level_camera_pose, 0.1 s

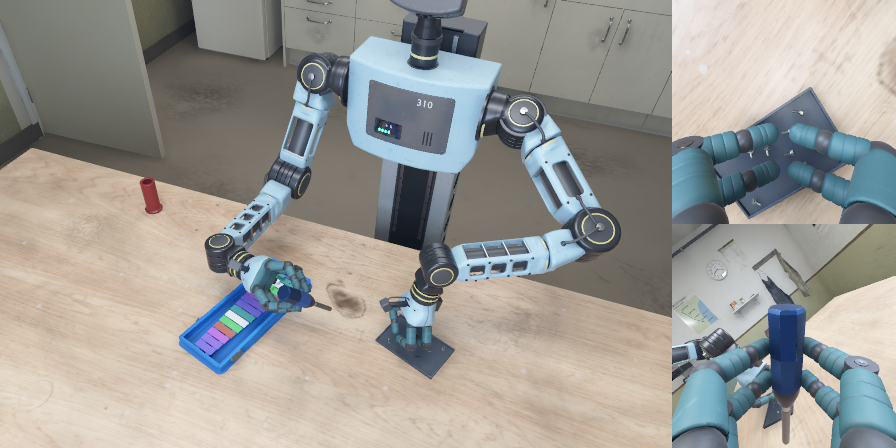R -55 819 694, 79 -9 -61, -43 62 -65, 22, tips 19 -17 129, 19 21 131, -19 21 131, -19 -17 129. L 174 960 697, -21 97 -8, -27 2 96, 7, tips 19 12 109, 19 -12 109, -19 -11 109, -19 11 109. Base. Camera 987, 2 67 74, 100 -3 0
R486705424579491439457562435022t500500500i500500500m500500500r500500500 L544740424479597492473502596007t500500500i500500500m500500500r500500500 B500500500

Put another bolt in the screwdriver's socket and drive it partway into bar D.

R477702437581496442448542425007t500522490i500461477m500461477r500535479 L555740418503600500500500600007m500499500r500501500
